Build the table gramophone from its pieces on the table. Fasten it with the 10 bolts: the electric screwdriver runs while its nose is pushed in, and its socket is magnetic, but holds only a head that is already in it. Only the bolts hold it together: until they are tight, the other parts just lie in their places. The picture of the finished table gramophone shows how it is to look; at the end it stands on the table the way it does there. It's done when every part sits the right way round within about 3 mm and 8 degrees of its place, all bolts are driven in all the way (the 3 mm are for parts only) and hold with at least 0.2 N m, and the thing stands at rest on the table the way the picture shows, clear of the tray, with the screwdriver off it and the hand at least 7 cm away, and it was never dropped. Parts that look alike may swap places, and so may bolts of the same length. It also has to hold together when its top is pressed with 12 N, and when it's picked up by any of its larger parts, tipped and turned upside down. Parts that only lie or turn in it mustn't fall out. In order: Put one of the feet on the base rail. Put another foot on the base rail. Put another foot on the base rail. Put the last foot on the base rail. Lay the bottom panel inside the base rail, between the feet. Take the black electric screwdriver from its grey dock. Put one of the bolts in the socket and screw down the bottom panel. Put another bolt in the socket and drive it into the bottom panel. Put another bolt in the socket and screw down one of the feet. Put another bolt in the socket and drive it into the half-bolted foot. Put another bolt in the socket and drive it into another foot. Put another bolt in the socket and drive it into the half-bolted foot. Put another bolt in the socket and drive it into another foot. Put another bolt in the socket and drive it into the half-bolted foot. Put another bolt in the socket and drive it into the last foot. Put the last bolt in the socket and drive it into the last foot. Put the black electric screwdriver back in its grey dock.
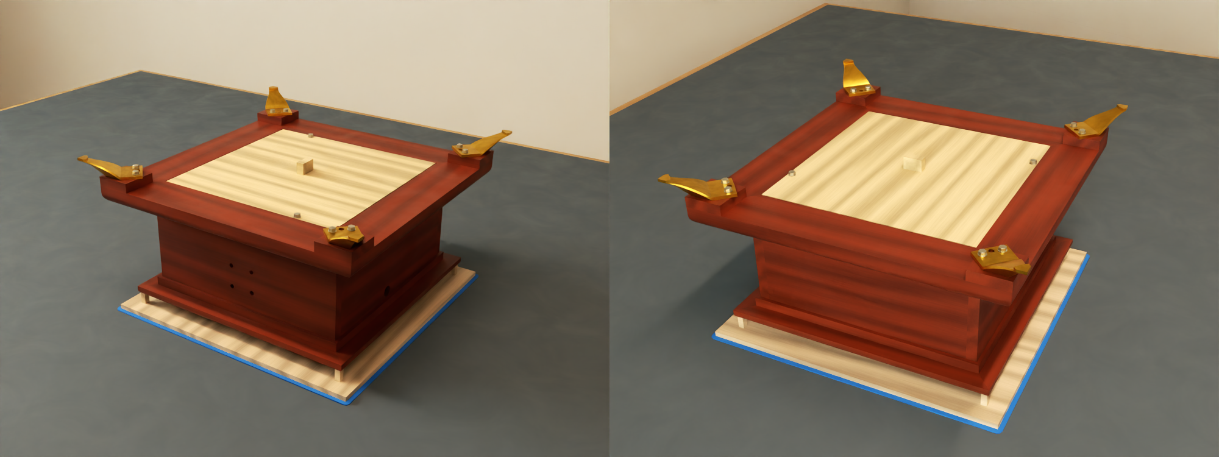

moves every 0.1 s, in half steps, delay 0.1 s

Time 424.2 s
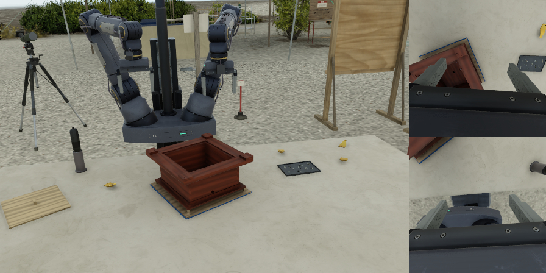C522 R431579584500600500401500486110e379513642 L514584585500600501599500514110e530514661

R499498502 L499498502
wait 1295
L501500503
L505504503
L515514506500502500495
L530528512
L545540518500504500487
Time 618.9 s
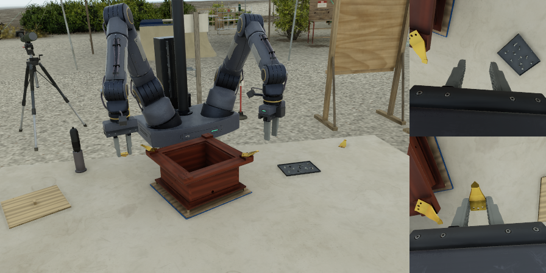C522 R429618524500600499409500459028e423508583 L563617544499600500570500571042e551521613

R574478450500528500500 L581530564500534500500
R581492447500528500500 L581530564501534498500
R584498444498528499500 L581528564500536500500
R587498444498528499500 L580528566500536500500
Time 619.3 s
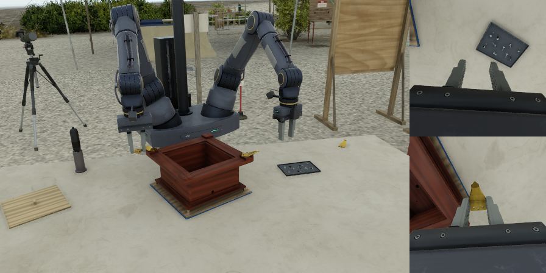C522 R445615513500600500402500479028e434511574 L580624557500600500586500551042e561521620

R587496444498526499500 L582528567500534500500
R586498445498526499500e570532457 L582526567501534498500
R583502446500526500500 L580526566500536500500
R583502443500528500500 L582526567500536500500
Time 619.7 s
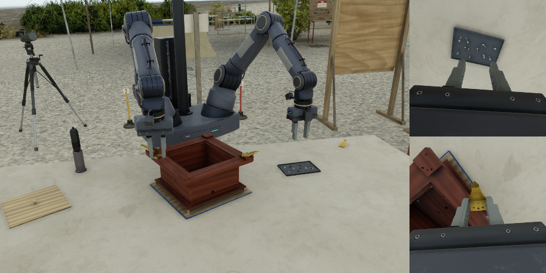C522 R463614501500600500400500498028e448517565 L598630571499600500596500527042e571523627

R577502445498526499500 L582526567500536500500
R565504454498522499500 L580524566501536498500
R548508468498516499500 L577524562500534500500
R530512480498510499500 L579526563500534500500
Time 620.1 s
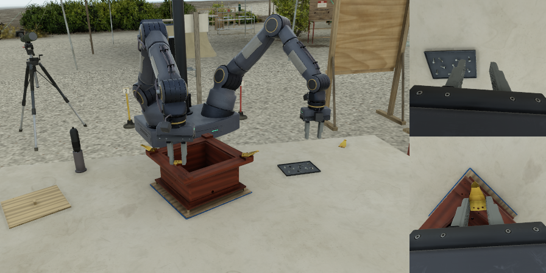C522 R479615490500600500401500516028e458526558 L615636584499600501600501501042e581527634

R514512492 L580528566498534499500
R503508499500502500500 L578528565498536499500
L581528564501536498500
R497500501 L578528560501534498500
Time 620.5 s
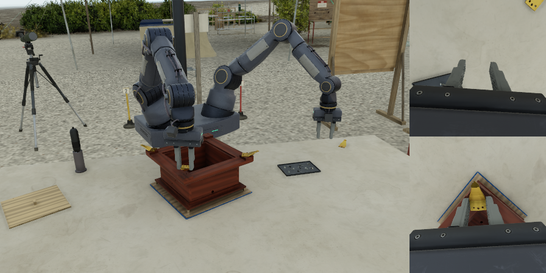C522 R482618488500600500402500520028e460528557 L632642598499600500597501475042e590534641

L577528560500534500500
L576528564500534500500
L574530565498534499500
L561528551498530499500
